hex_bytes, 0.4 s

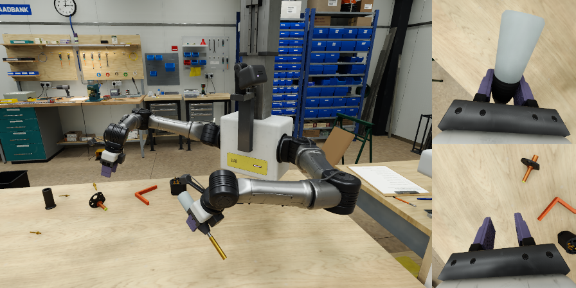R -452 436 961, -34 94 2, 5 0 100, 39. L -56 446 628, -41 82 40, 69 0 72, 37. Base. Camera 689, 0 32 95, 100 1 0

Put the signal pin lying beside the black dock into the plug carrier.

ACEA40A517FC9A0801953800800800800800800FFF800800800
